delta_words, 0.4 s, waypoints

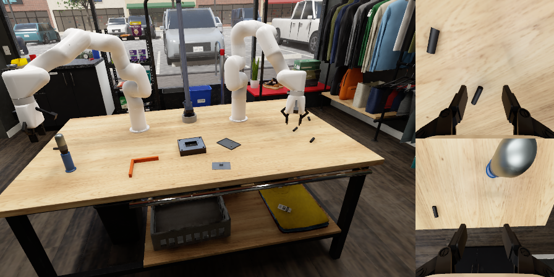R -785 442 969, 0 100 0, 12 0 -99, 61. L 477 555 1282, -4 99 -15, -96 0 29, 60. Camera 629, -2 45 89, 100 4 0

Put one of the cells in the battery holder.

R left 107 down 93 away 16 cw 13 close 1 L right 24 up 2 near 40 tipnear 7 ccw 26
